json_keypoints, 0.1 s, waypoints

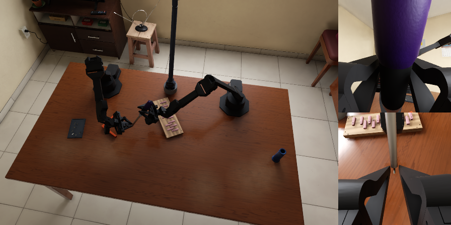R 407 -181 103, -33 63 -71, 88 47 0, 14. L 373 -117 242, 38 -72 58, -89 -46 0, 29. Camera 1114 200 1395, -54 -10 -83, -18 98 -1
{"right": {"points": [446.6, -256.4, 187.6, 392.1, -189.0, 102.9, 422.0, -173.3, 103.0]}, "left": {"points": [327.9, -30.3, 172.2, 351.1, -128.3, 241.9, 394.9, -105.5, 242.0]}}

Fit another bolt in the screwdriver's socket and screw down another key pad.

{"right": {"points": [447.9, -257.7, 175.1, 392.3, -190.9, 90.4, 424.5, -173.9, 90.5]}, "left": {"points": [325.4, -25.1, 174.3, 352.5, -120.9, 244.2, 387.7, -102.7, 244.2]}}
